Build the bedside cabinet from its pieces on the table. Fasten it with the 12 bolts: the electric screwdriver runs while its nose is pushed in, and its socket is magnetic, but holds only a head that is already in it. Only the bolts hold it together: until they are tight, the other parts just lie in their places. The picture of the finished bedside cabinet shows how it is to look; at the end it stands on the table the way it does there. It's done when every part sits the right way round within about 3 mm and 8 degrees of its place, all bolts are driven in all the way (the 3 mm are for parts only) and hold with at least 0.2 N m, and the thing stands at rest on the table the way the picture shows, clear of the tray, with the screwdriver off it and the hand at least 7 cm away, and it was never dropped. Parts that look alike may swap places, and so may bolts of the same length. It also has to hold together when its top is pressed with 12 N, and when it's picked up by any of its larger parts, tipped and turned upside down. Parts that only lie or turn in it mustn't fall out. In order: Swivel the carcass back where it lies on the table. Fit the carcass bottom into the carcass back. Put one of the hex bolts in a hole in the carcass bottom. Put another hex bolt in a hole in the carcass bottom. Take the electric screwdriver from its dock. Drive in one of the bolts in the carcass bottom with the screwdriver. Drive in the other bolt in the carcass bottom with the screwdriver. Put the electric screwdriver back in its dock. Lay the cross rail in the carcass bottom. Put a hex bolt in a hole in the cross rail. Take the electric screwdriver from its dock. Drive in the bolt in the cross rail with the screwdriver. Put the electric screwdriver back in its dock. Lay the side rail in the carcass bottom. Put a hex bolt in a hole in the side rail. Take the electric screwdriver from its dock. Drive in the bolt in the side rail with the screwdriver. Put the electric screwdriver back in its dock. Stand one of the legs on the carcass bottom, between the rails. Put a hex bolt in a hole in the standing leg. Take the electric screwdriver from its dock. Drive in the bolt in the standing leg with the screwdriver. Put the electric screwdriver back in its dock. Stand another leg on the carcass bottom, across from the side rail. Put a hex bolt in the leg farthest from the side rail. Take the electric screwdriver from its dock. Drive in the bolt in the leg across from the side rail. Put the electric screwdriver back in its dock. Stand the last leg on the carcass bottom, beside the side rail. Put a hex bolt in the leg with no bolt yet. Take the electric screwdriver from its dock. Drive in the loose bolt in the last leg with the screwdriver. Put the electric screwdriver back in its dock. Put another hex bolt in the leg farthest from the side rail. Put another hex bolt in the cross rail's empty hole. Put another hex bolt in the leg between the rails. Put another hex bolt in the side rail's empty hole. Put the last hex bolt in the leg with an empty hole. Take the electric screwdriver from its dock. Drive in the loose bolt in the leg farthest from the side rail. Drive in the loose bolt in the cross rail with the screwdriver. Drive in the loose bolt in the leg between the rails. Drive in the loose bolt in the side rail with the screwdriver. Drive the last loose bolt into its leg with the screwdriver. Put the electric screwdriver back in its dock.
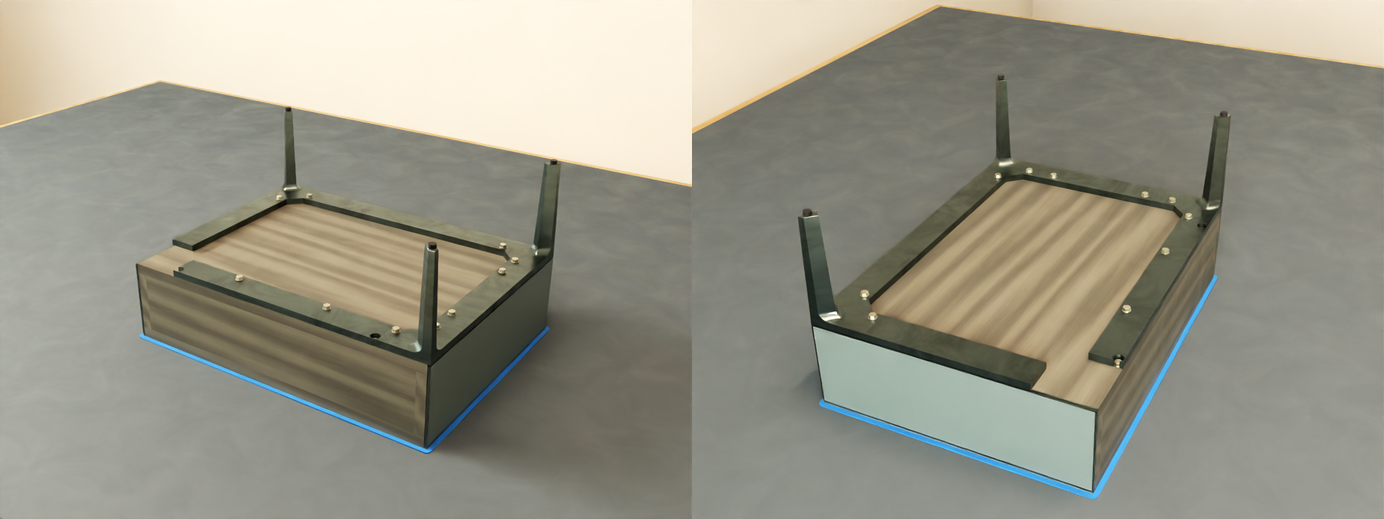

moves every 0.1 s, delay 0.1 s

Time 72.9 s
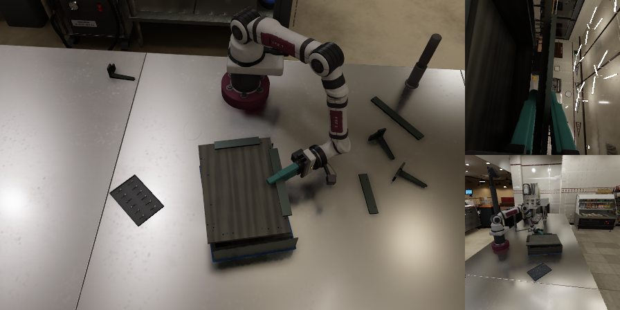C557 R526754386416501446499400500015

R500504499
hold
R500499500499500502500
hold
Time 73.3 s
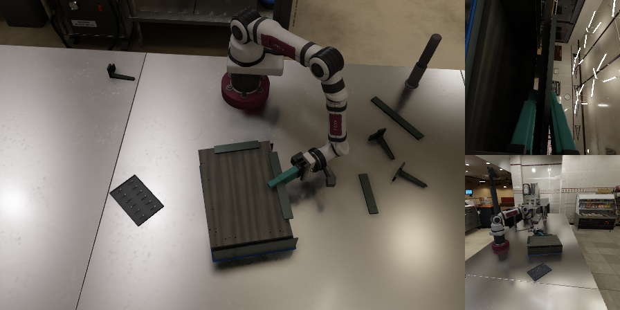C557 R526756385417501445499400499015

R500499501499500502500
hold
hold
hold
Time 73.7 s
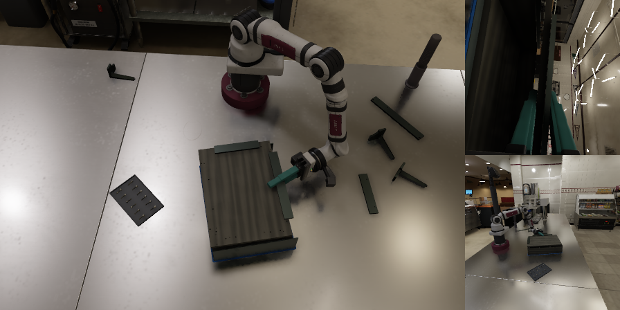C557 R526756385417500445500400500015

hold
R499498500499500502500
hold
R500499500
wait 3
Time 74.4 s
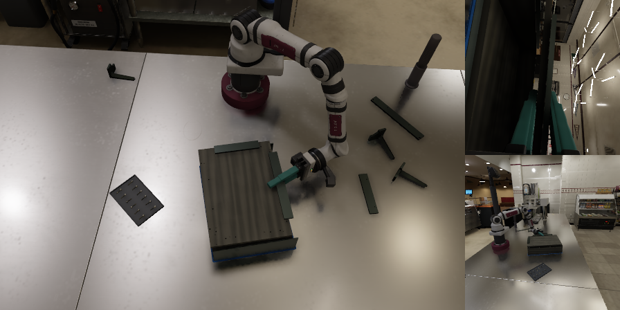C557 R526756385417500445500400500015

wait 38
R500499501
R500500502500499502500
R500502503501499502500
R500503503502499502500
R500503502
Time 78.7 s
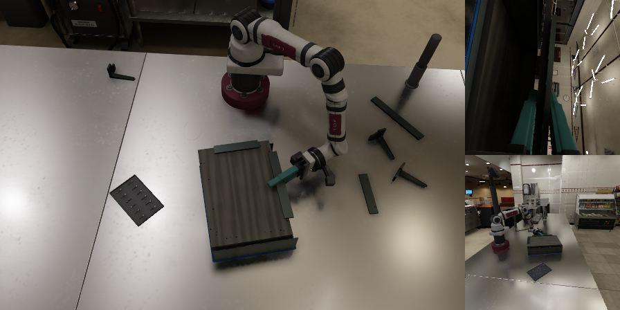C557 R526757386417501444500400498015

hold
R501500500
hold
hold
